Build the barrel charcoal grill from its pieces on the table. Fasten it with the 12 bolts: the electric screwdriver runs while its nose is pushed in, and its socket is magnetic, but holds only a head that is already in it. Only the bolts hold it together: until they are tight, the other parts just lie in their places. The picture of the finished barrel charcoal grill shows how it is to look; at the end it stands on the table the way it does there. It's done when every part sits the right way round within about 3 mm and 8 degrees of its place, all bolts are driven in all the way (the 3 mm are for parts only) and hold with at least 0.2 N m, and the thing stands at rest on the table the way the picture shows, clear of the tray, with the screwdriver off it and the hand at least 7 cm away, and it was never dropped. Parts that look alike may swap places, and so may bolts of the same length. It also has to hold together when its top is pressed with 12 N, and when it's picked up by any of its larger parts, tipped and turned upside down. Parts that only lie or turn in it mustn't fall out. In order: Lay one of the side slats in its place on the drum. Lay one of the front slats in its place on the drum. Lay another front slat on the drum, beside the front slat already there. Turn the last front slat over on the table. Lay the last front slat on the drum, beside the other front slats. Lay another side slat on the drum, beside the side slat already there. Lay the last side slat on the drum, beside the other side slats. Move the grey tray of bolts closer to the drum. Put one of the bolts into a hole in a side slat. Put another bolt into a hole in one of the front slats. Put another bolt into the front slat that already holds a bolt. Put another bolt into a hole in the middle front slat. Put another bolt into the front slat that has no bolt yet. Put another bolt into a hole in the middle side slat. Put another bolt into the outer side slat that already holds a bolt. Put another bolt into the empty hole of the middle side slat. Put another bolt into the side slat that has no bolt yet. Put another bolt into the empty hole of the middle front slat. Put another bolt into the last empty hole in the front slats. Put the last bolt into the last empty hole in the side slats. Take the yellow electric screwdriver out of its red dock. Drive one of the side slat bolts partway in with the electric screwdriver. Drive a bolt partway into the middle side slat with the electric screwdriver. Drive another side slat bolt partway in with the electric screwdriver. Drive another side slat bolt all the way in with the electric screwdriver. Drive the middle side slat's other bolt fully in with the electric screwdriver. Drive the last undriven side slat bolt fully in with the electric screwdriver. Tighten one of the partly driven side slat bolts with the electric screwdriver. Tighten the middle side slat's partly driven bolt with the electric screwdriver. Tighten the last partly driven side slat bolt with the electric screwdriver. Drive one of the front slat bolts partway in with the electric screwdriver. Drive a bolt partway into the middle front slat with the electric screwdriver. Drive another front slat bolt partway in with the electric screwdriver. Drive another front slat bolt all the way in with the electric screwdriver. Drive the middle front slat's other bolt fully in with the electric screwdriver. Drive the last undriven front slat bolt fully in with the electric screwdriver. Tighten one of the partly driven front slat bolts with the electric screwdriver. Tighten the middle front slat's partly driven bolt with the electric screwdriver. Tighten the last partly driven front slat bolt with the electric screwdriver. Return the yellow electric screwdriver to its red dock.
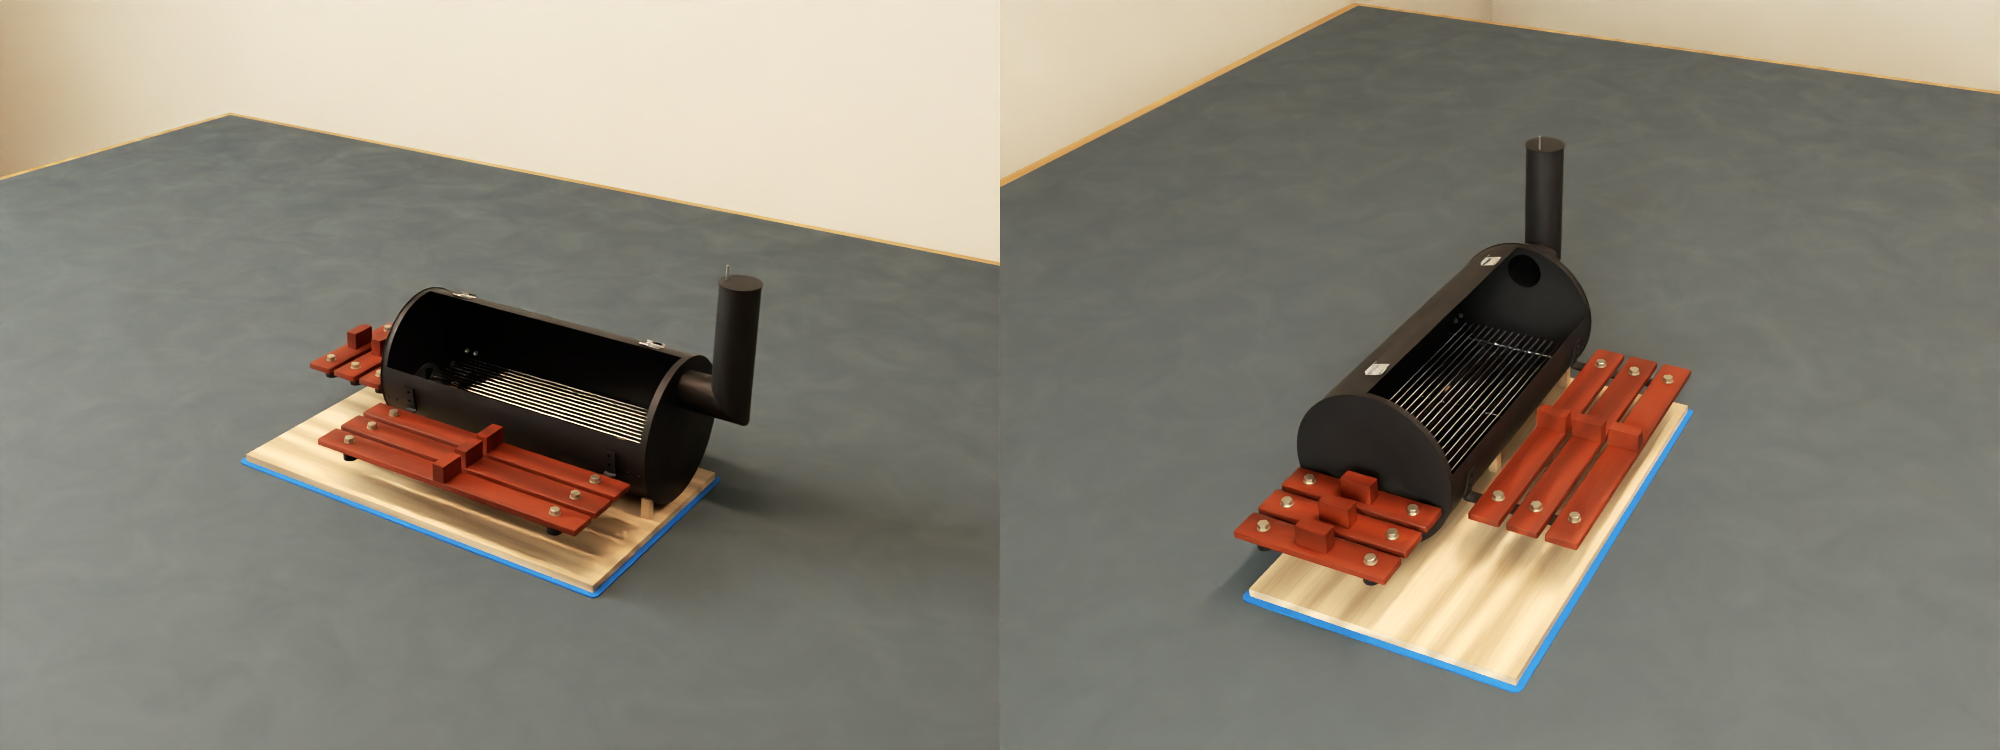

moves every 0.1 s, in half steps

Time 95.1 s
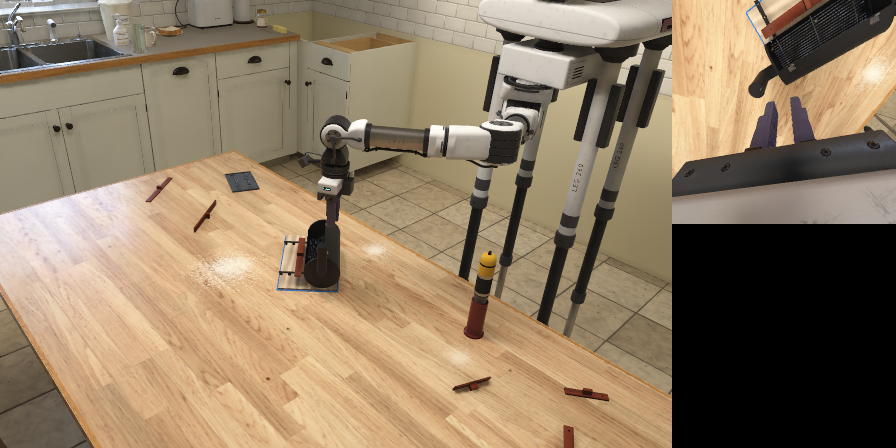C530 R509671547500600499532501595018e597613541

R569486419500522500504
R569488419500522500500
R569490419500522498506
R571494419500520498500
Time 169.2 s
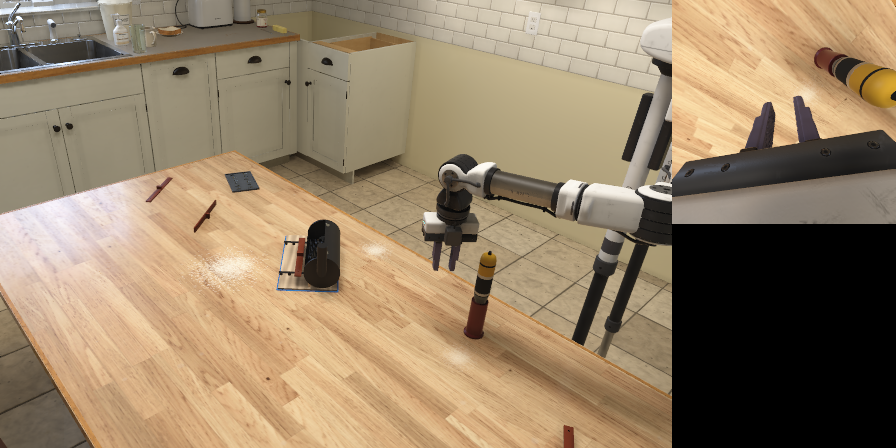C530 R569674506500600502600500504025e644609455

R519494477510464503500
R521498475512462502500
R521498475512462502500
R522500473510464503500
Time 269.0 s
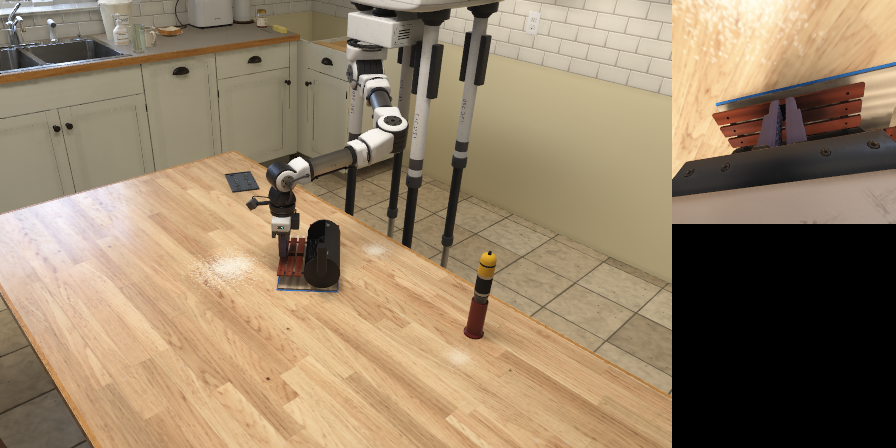C530 R474712573500600500502500600007e547641625

hold
hold
hold
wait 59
R500498500
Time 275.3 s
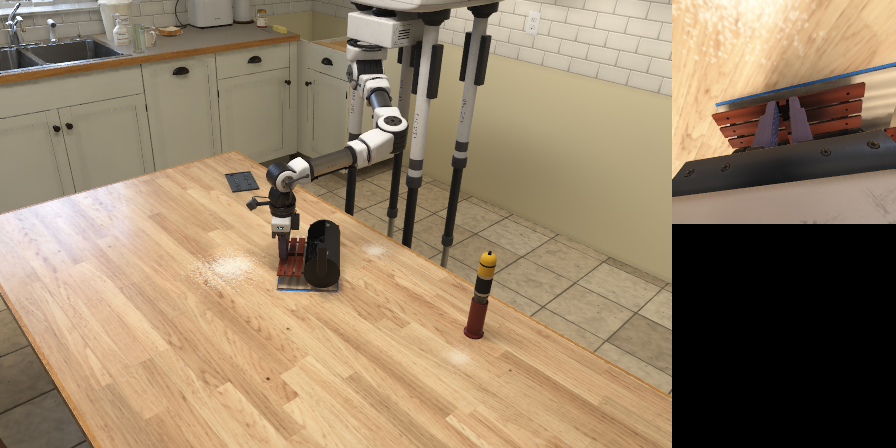C530 R474712573500600500502500600015e547641625

R500488500
R497476507498502500500
R490460530498512500500e514490502
R480454557500522500505
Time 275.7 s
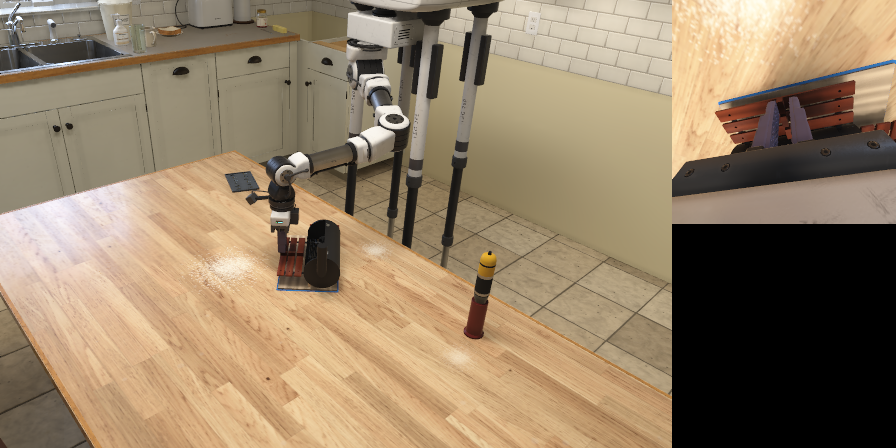C530 R473707576500600499505501600015e549639625

R473466581502528500500
R467482594502528500515
R463490598500526500500
R463492598500524500513
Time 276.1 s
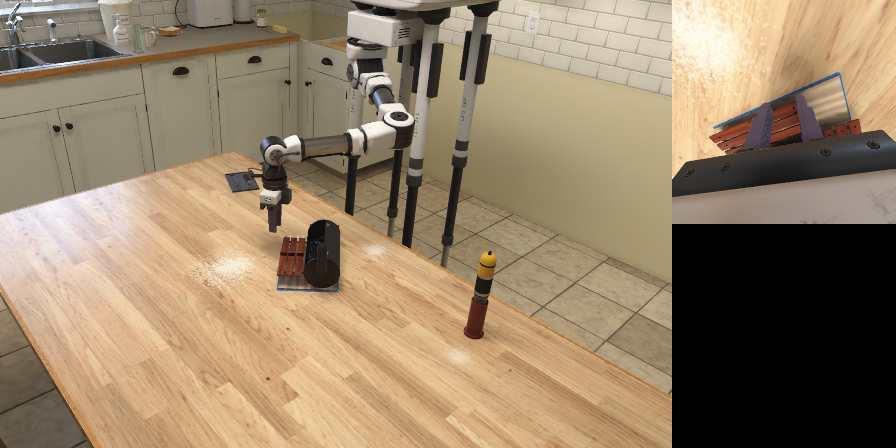C530 R466702595500600499525501597030e551638625

R463494598502524500500
R463494598502524500513
R464496600502524500500e477510497
R464498600502522500513
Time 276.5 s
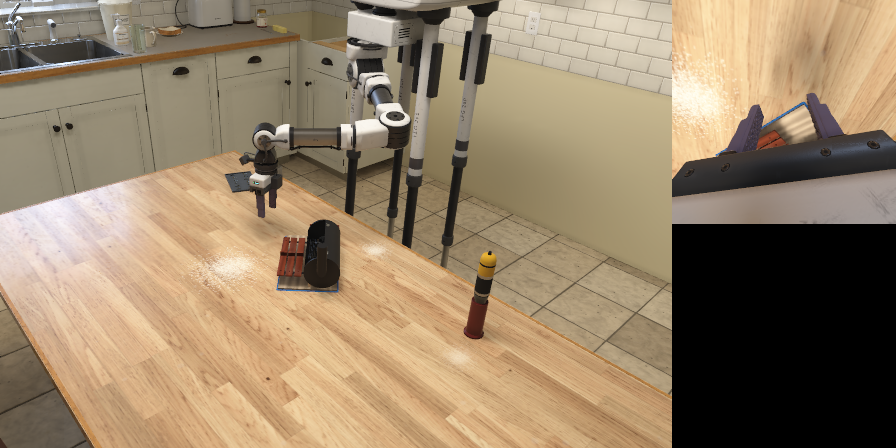C530 R459701615500600499542501591056e548638625

R466500600502522500500
R467500598500522500513
R467502598500522500500
R465502598500522500511
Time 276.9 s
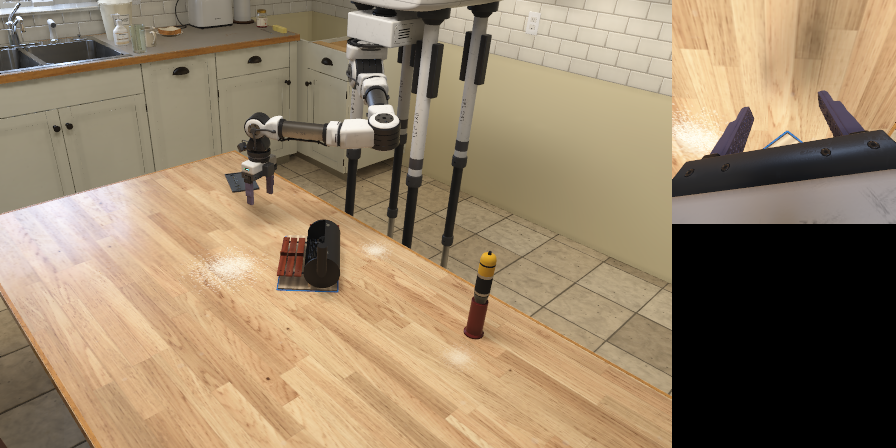C530 R451701636500600499556501583082e540639624

R464502600502522500500e443514500
R466502600502522500509
R466502600500522500500
R466504600500522500507
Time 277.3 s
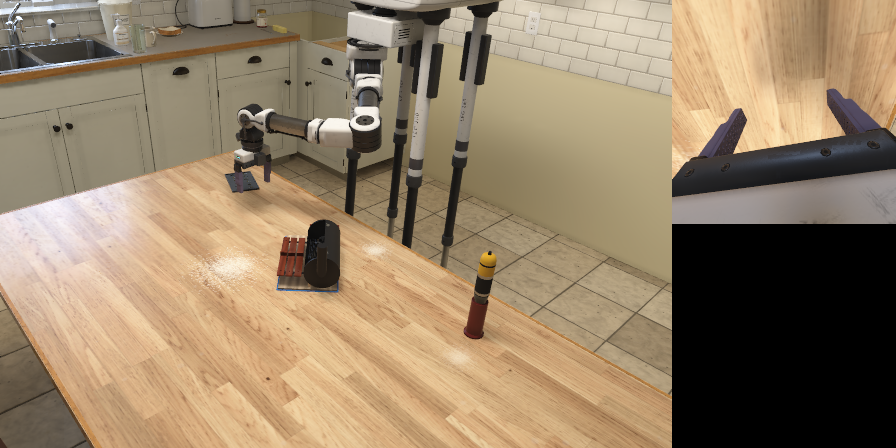C530 R443701658500600499569500573102e527641624

R466504600500522500500
R465504598502522500500e422514517
R466506600502524502500
R466508600500524502500
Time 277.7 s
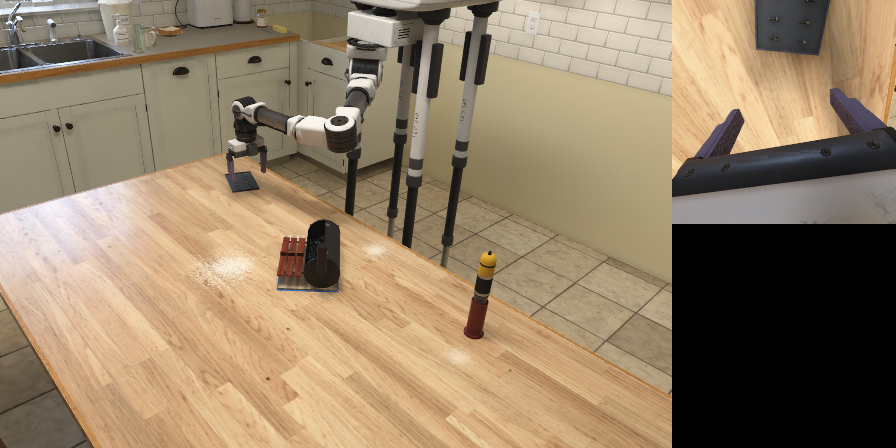C530 R436702679500600500580500560109e510643627

R465512598500526500500
R465518596500526500500
R468530589500528500500e425520541
R474538576500526500500
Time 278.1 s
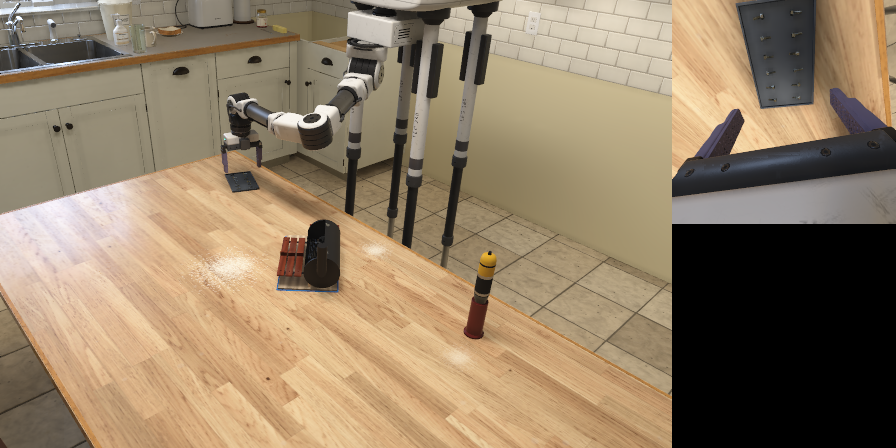C530 R429706699500600499590500543109e491645635

R484540547502518500500
R491534521
R497520505500502502500
hold
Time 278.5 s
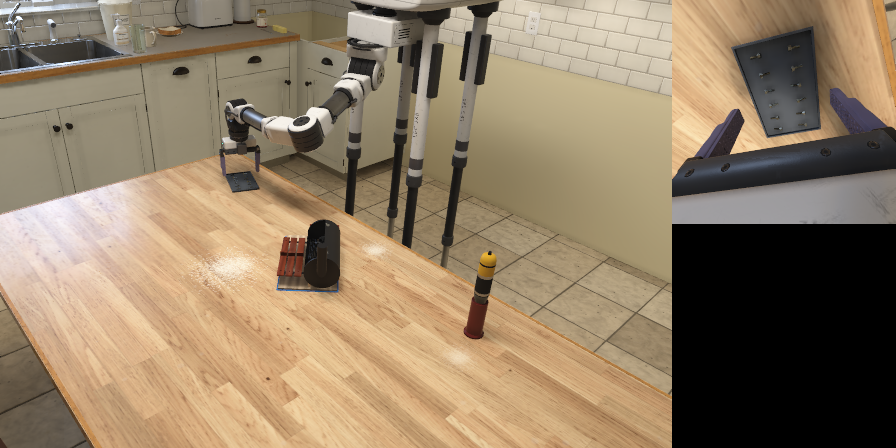C530 R426713706500600500593500536109e486649639

R500500498
hold
hold
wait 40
R500510500500502500500
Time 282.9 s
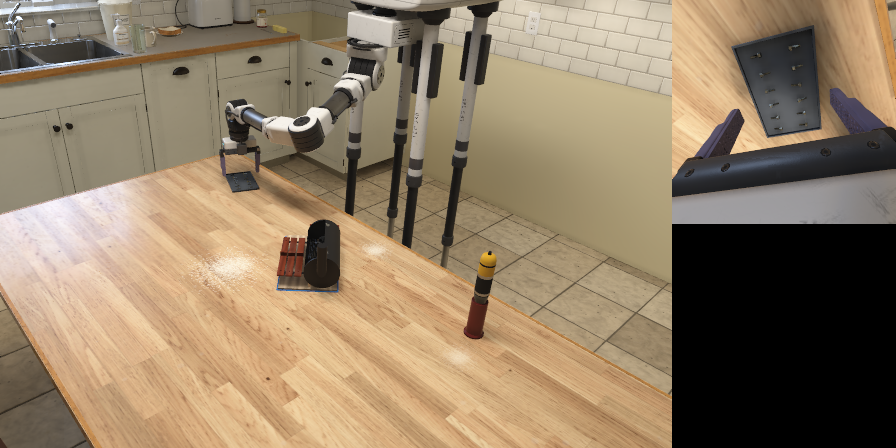C530 R426713705500600500593500536109e487648639

R500528502
R500538502
R500536502500502500500
R500526500
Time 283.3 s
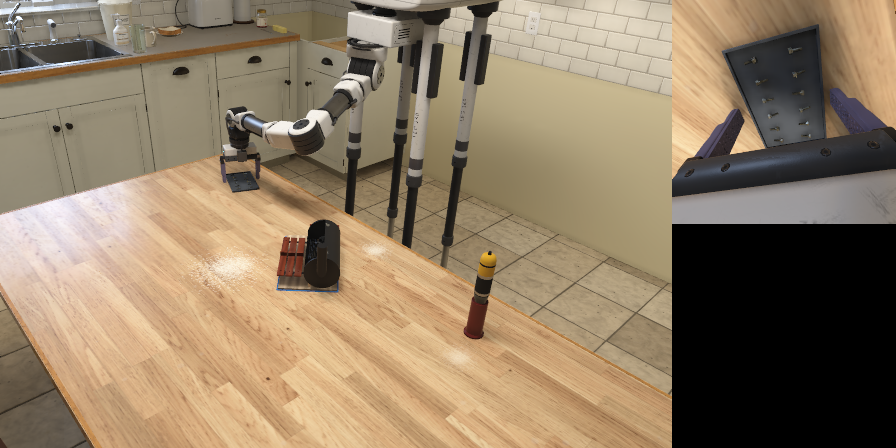C530 R426720706500600499594501534109e487651640

R502516500
hold
R500502500
R500500500500500500471
hold
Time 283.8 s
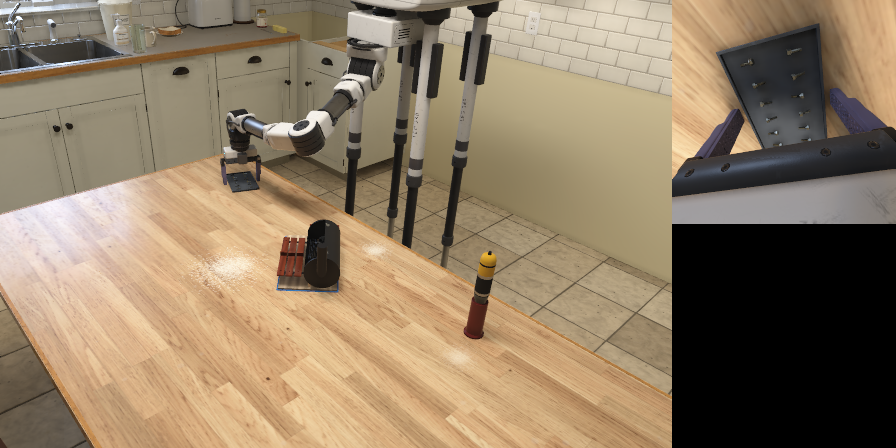C530 R426722706500600500594500534109e487652640

hold
hold
hold
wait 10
R500496500
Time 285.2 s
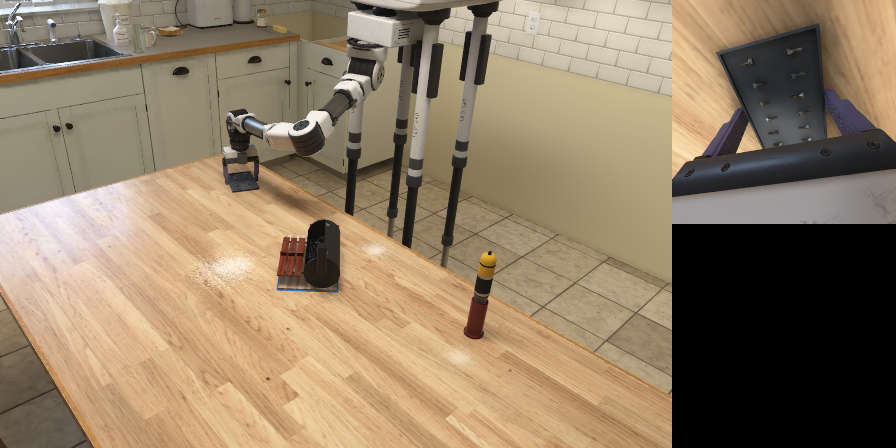C530 R426722706500600500594500534096e487652640

R500486500
R501474494500496500500
R505458479500484500500e518492485
R511450462500474500500
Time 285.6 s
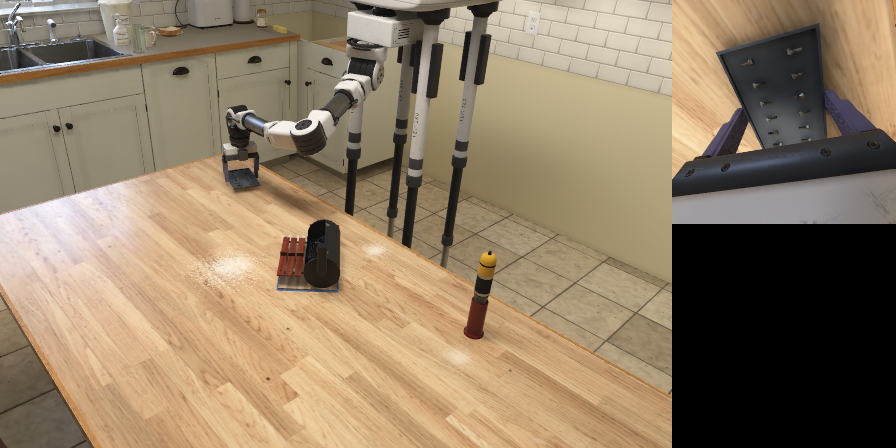C530 R427718704500600499592500539096e488651638

R513462450500468500500
R514478439500464500500
R515488437500464500500
R515490435500466500500
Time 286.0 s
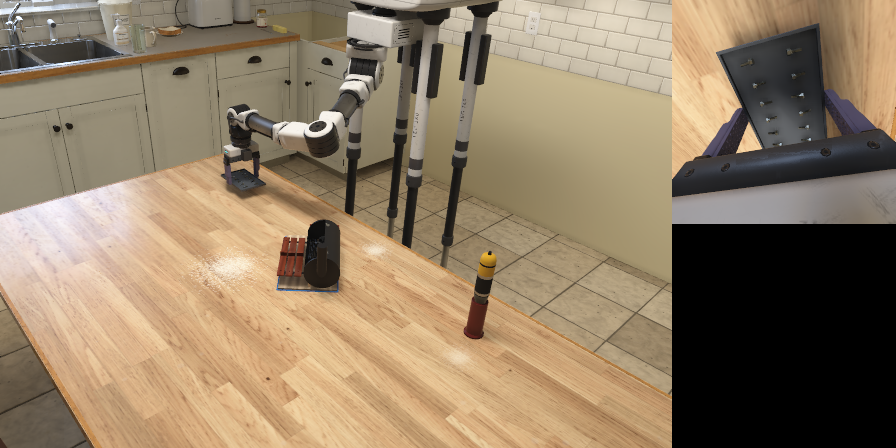C530 R430713692500600500579500561096e498649633

R515490435500468500500
R515490435500468500500
R515492435500468500500
R515494435500468500500e549506489
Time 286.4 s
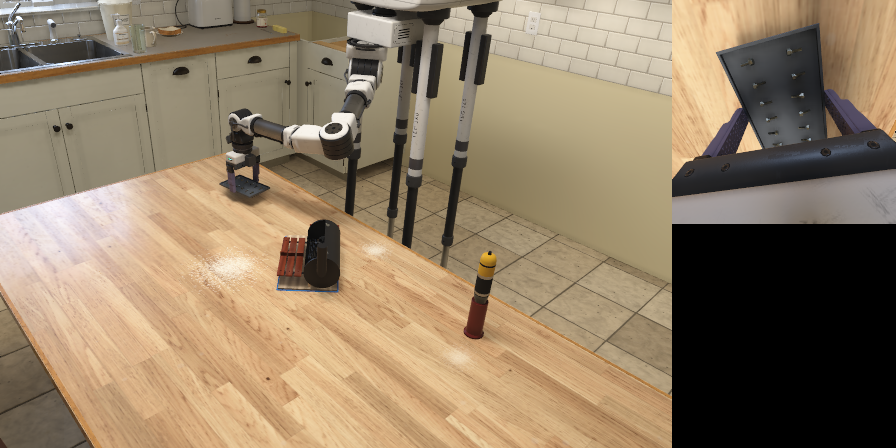C530 R434712676500600500560500580096e509649629

R515494435500468500500
R515496435500468500500
R515496435498468500500
R515496437498468500500
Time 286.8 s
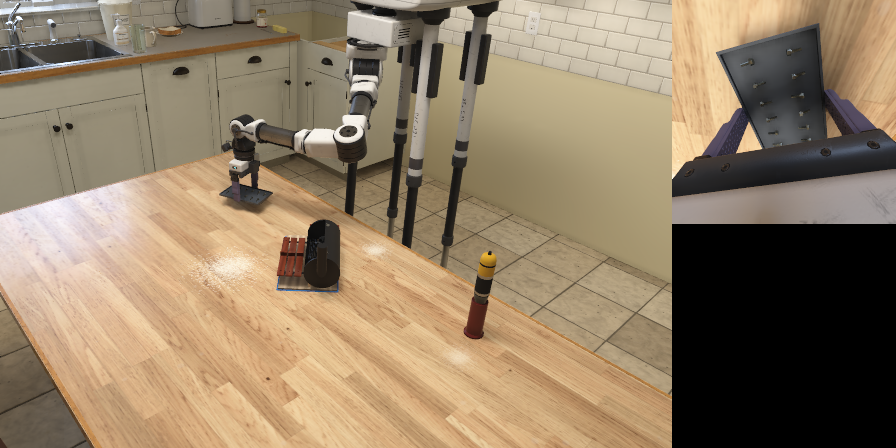C530 R436713664500600500542500591096e519650627

R515498437500466500500
R515498435500466500500
R515498435500466500500
R515500435500466500500
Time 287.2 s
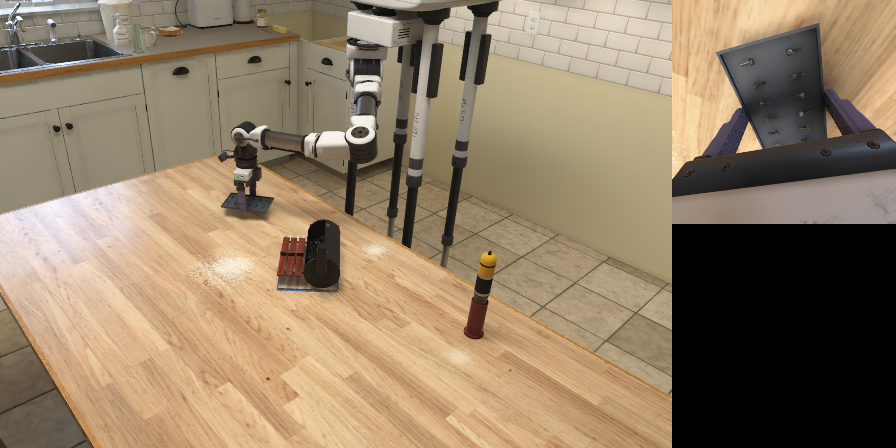C530 R440713650500600500518500598096e527650626

R516504439500464500500
R512512446498466500500e525516505
R510522458498474500500
R506528473500482500500
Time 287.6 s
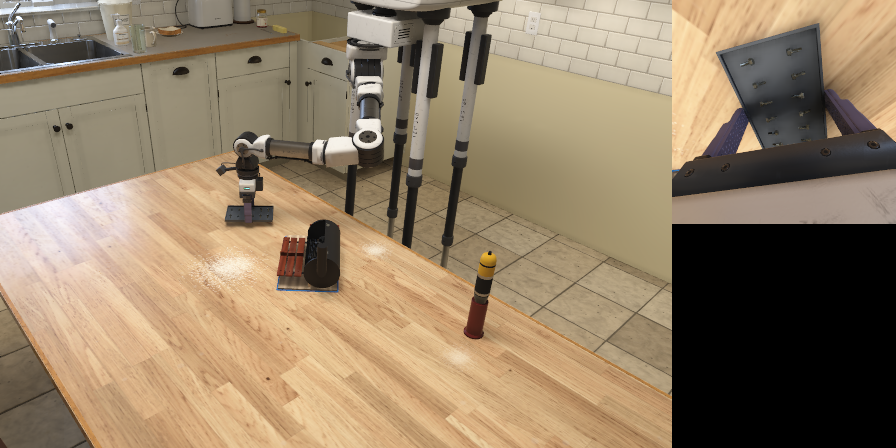C530 R443718638500600500493500600096e532653627

R502522488
R502512498
R500504502
hold
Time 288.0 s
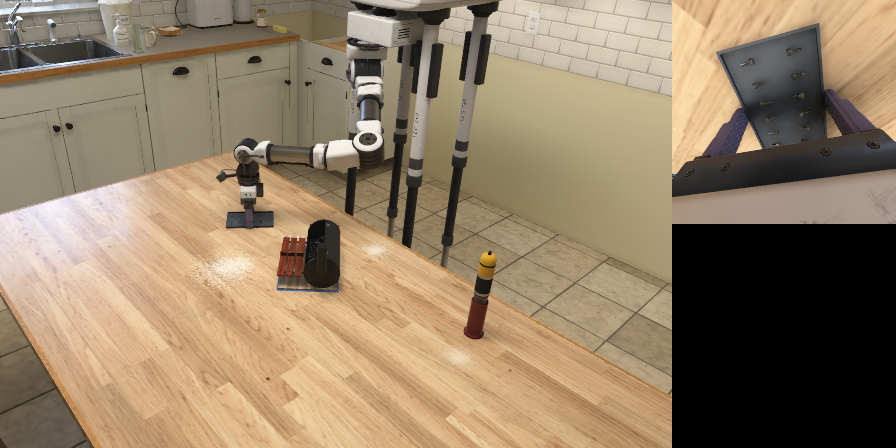C530 R443722637500600500490500600096e532655628

R500496502
hold
hold
hold
R500502500500500500514
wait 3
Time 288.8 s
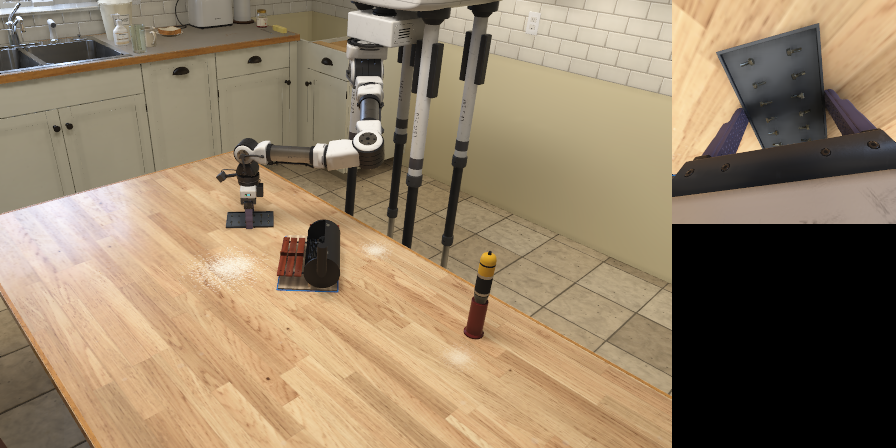C530 R443722637500600500490500600101e532655628

hold
hold
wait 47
R500492500
R502480500
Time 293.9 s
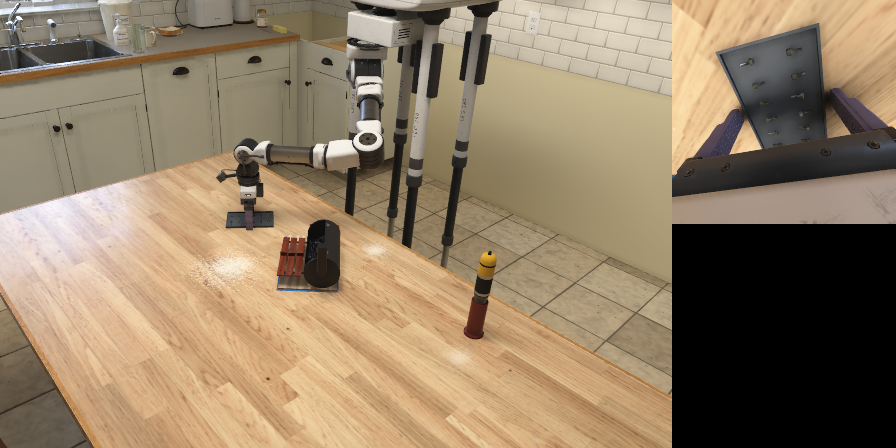C530 R443722637500600500490500600110e532655628

R500470500499508506500
R498464500500520514500
R496470499501528518500
R496482499501532520486
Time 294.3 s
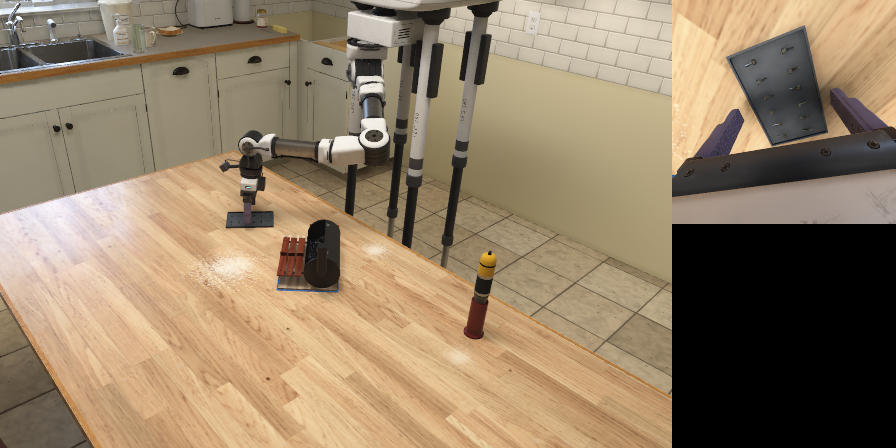C530 R443715637492600500503500600110e537652627

R494492499503532520500
R492494501505532520472
R494496499505532520500
R494496499505532520461
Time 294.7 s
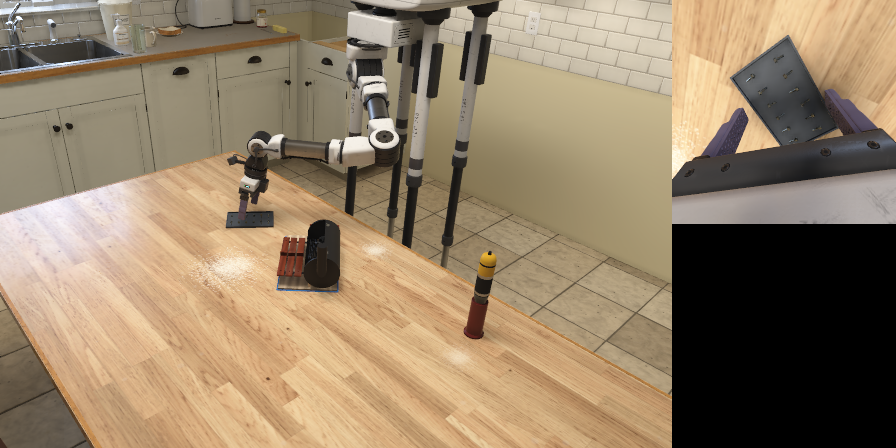C530 R441713637478597506527500596090e544653628

R494496499507530519500
R494498499509530519473
R494500499509532519500e518522512
R494500499510532517482
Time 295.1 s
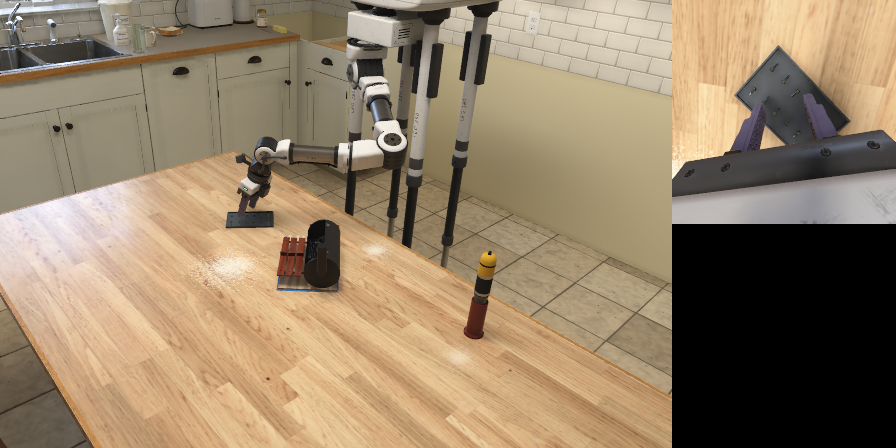C530 R440713637467593517548500588049e549656630

R494498501510532517500
R494498499512532516486
R494500499514532516500
R494500499514532514492
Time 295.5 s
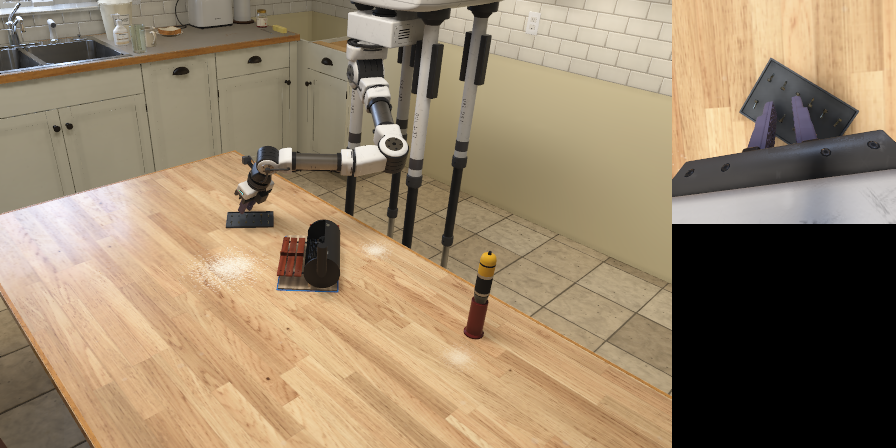C530 R439713637463586534567500574021e550660632

R494500499514530514500
R494500501516532512500
R492500501516532512500
R494502499516532512500
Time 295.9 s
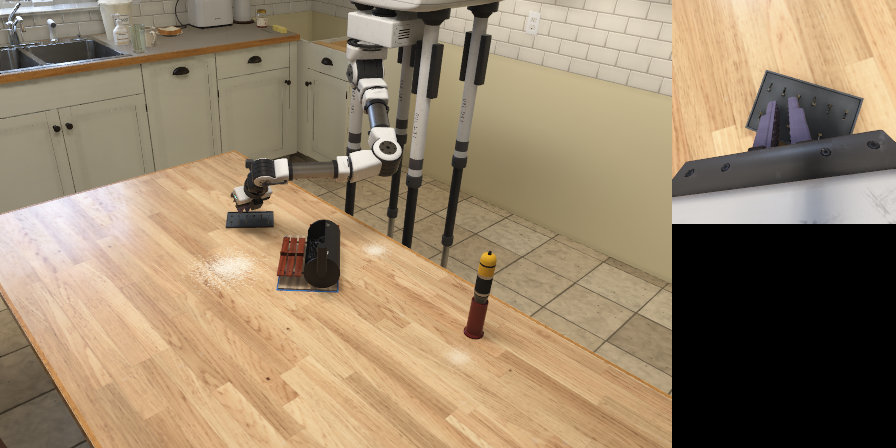C530 R437713637465578552583500556013e544663632

R494504499518532510500
R494504499517532508503
R494504499517530508500
R496504501517530506500
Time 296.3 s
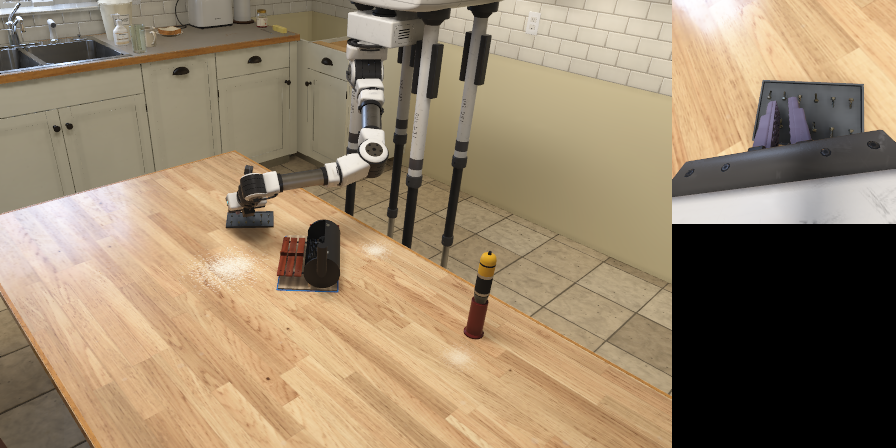C530 R436713636474568569593500536015e534664632

R496504501515524504496
R496506501510516503500
R498506500504508501500
hold
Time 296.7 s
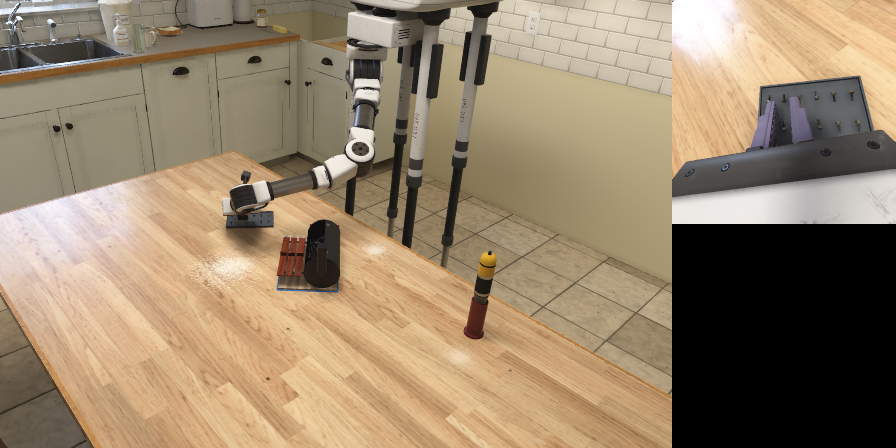C530 R435714637482561577597500523016e525663632

R500500500500500500505
hold
hold
hold
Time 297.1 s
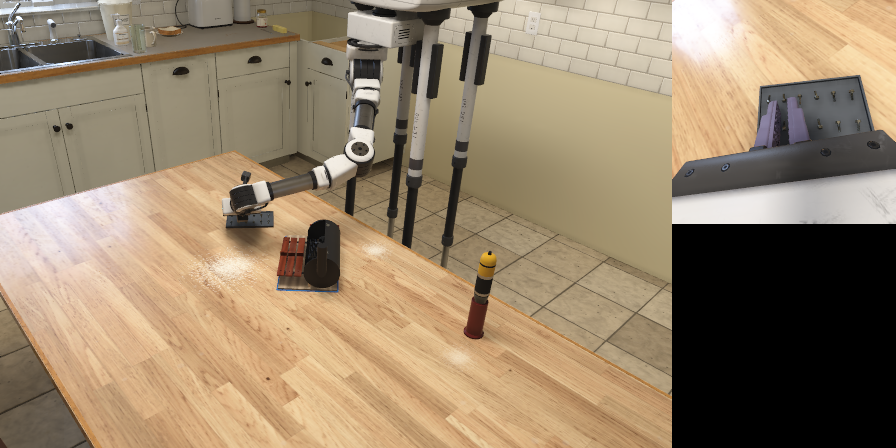C530 R435714636482561577597500523011e525663632

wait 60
R497504508500502500500
R494510517500504500500
R493516525500504500500
R494518527500504500500
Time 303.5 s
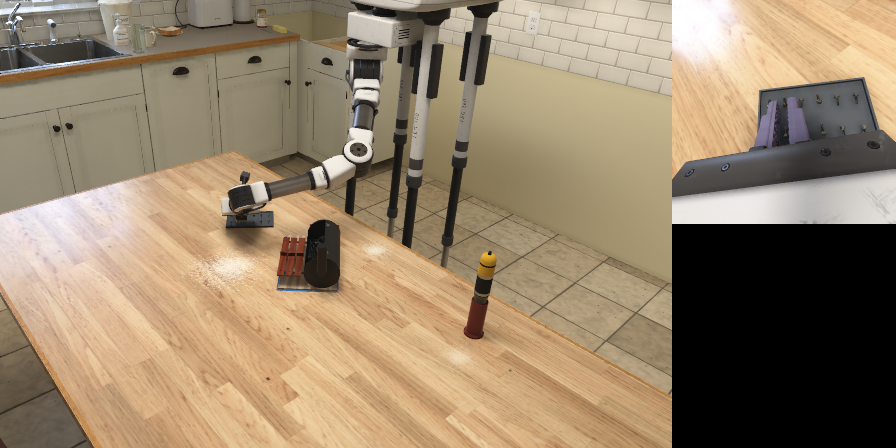C530 R434716640483561577598500521011e524665633

R495516519
R497512508
R500510502
R500506502
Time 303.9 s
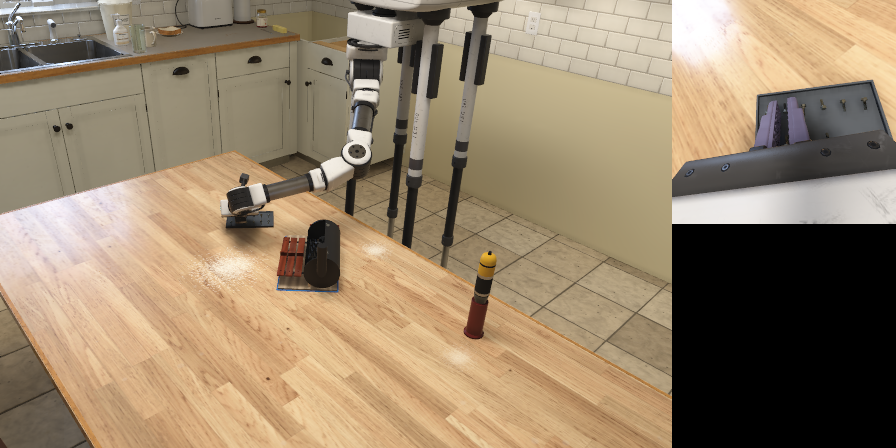C530 R434719642484561577598500520011e524666634

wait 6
R500502500
hold
R500502500500500500497
hold
hold
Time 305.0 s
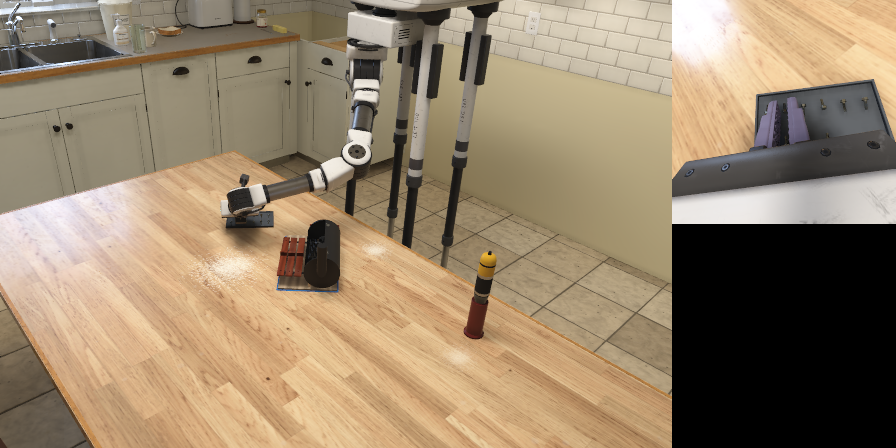C530 R434719642484561577598500520010e523666634

hold
R500502500498500500497
hold
hold
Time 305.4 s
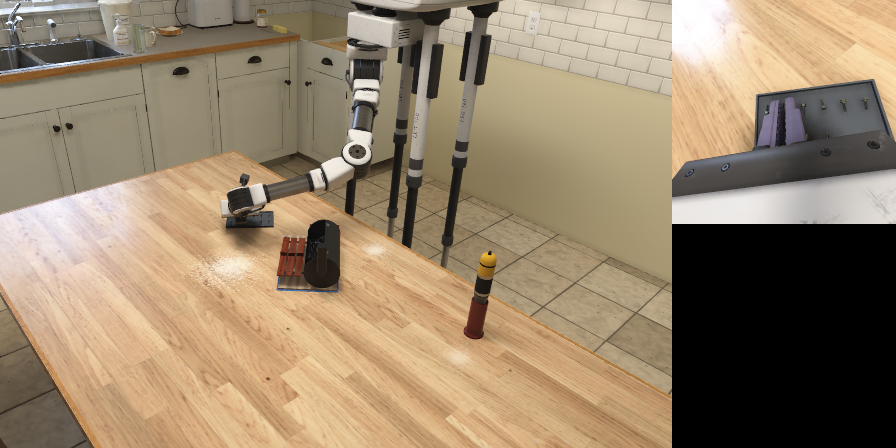C530 R434719642484562577598501520006e524666634

hold
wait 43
R500496500
R500486500
R505462491496496499500
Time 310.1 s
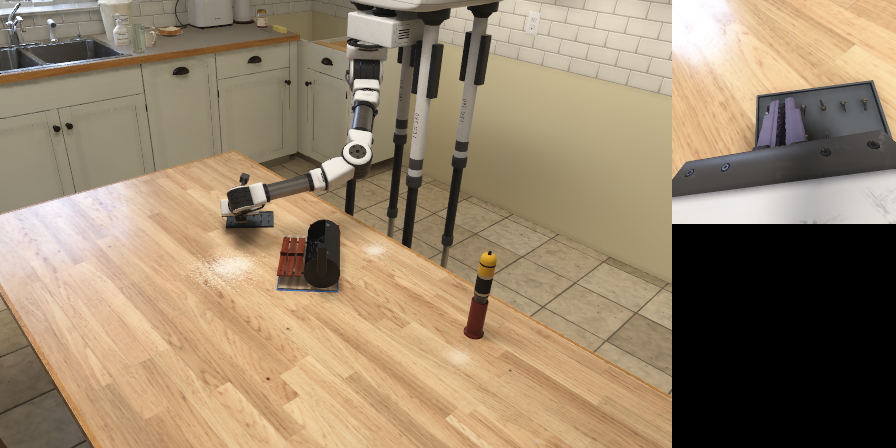C530 R434718642484562577598500520006e524666633

R513438476490490497500
R522436458483482494500
R531456445479476493500
R537474434477474491500
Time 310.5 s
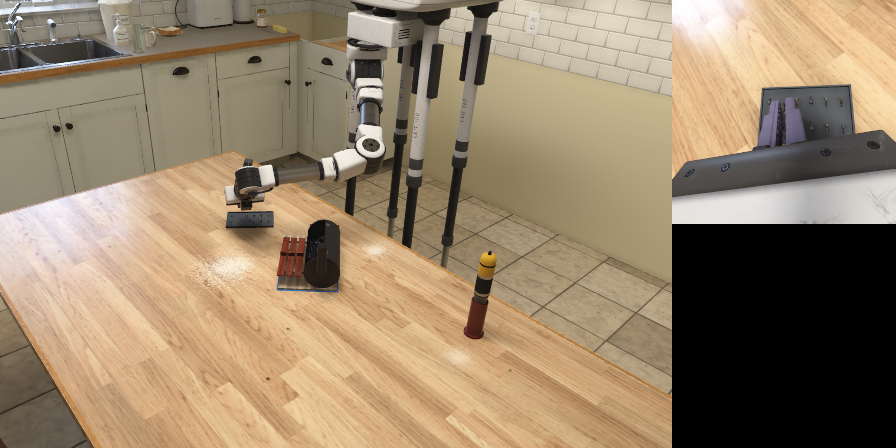C530 R438707635478571567595500532006e534659630

R542482427477472491500
R546484423476472489500
R545488419478474489500
R545492417478474487500
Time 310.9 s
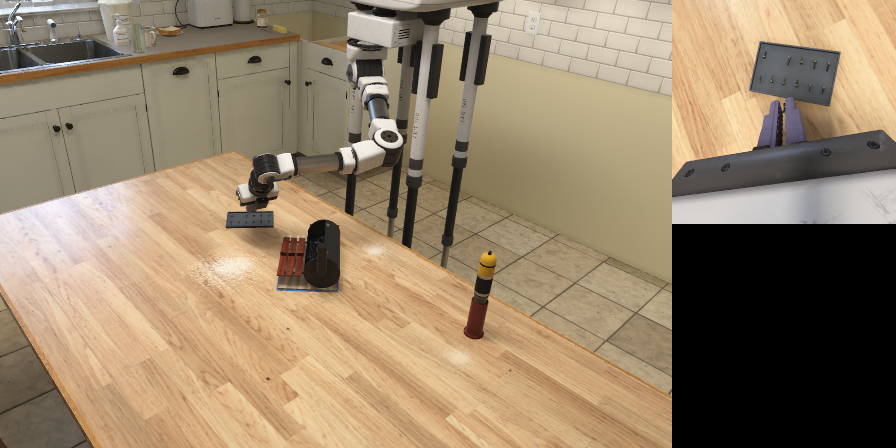C530 R447703618472583549587500550006e546652628

R549496416478474485500
R549496416480474485500
R548496412480472485500
R548498412479472483500
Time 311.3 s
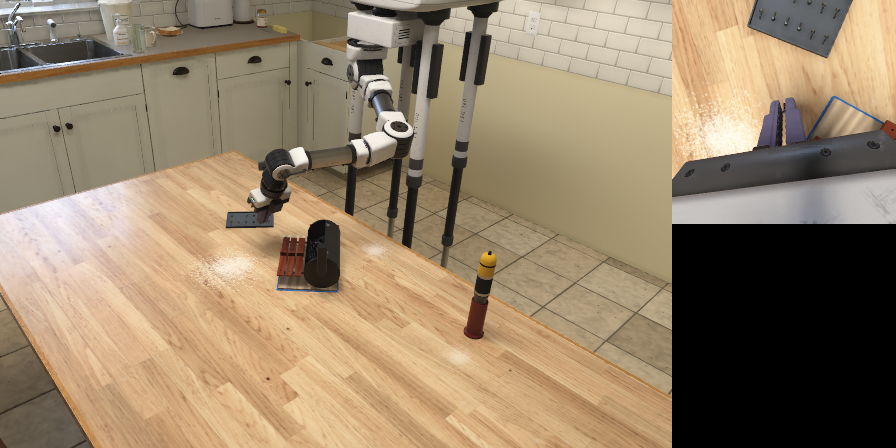C530 R458702600474592530575500566006e552645627

R550498412481474482500
R548500414483474480500e501476494
R548502414483472480500
R547502419483472478500
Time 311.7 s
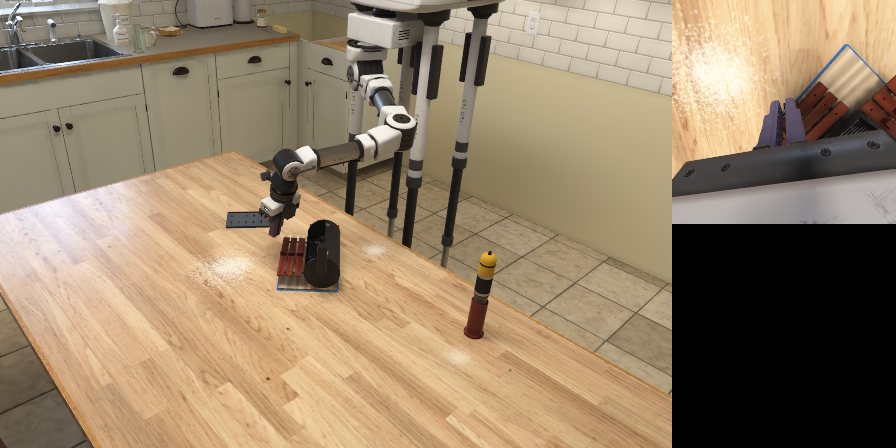C530 R469703582483598513560500580006e553639625

R547500419485474478500
R545500421487474478500
R544502425487474478500
R539504430487474478500
